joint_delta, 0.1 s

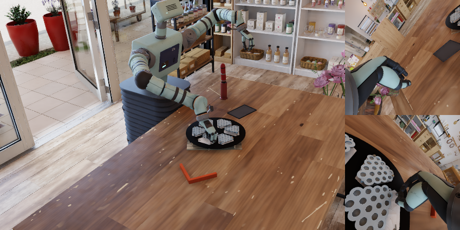R joints 88 68 -98 91 71 -63 106, 611 -330 40, -4 1 -100, 90 -43 -4, 0, tips 15 32 90, 16 46 92, 5 38 54. L joints 58 106 -28 121 115 -76 54, 469 332 295, 0 0 -100, -98 18 0, 10, tips 13 -27 105, 18 -51 105, 3 -50 105. Torso joints 186. Base. Camera 1396 -1573 1007, -55 68 -48, 80 60 -7

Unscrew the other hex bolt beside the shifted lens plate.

R490529504505486612329501t501504498i501495497m500500500 L502502501500503498500499t500500500i500500500m500500500 T499 B500500500
